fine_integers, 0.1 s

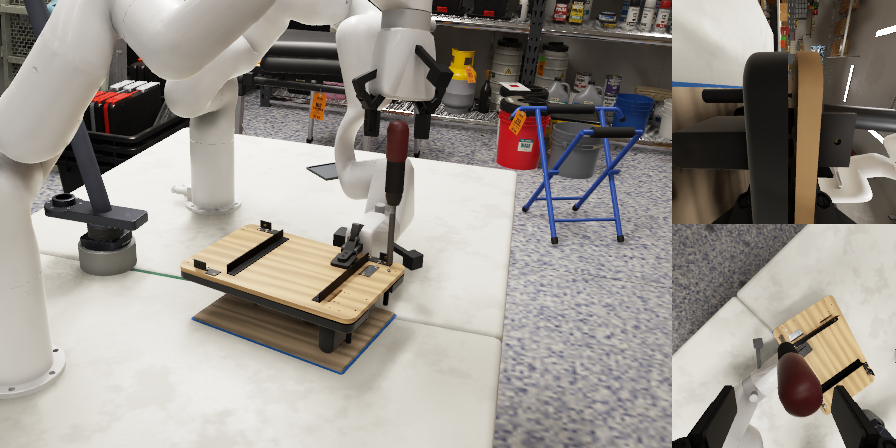R 504 43 307, 5 -26 -96, -70 -69 15, 89. L 447 -18 82, -14 -99 -2, -1 -1 100, 25. Camera 670 -1010 610, -22 89 -40, 96 26 5
50393,4302,30680,26960,-11005,2177,8868,44740,-1808,8204,15834,-1151,-1022,2451

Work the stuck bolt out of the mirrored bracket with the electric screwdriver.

50523,3733,28680,26985,-11026,2195,8867,44430,-2209,7671,16215,-1104,-998,27
